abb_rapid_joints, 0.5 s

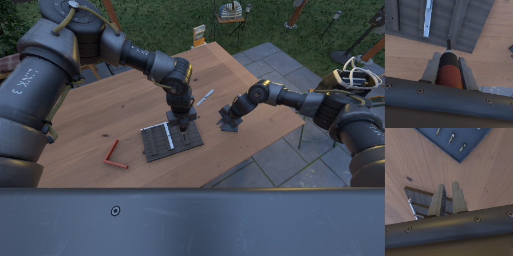R joints 62 31 -88 84 -55 -10 3, 531 -152 69, 7 36 -93, -74 -61 -29, 13. L joints 96 1 -121 102 -58 0 29, 449 41 177, 0 0 -100, 34 -94 0, 32. Torso joints 832. Base. Head 0 60. Camera 117 0 751, 50 0 -87, 0 -100 0
T_ROB_R: MoveAbsJ [62.4,31.1,-88.2,83.9,-55.1,-10.3,2.8], vmax, fine, tool0;
T_ROB_R: g_MoveTo 12.9;
T_ROB_L: MoveAbsJ [96.4,1.3,-121.0,102.0,-58.4,0.3,28.8], vmax, fine, tool0;
T_ROB_L: g_MoveTo 31.8;
Set_torso [832.2];
Set_base [0.0,0.0,0.0];
Set_head [-0.1,60.0];

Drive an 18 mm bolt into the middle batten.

T_ROB_R: MoveAbsJ [65.3,20.9,-86.8,67.5,-72.1,-17.2,37.5], vmax, fine, tool0;
T_ROB_L: MoveAbsJ [96.5,1.3,-120.9,102.1,-58.5,0.3,28.9], vmax, fine, tool0;
T_ROB_L: g_MoveTo 10.4;
Set_base [-0.1,0.0,0.0];
Set_head [0.0,60.0];
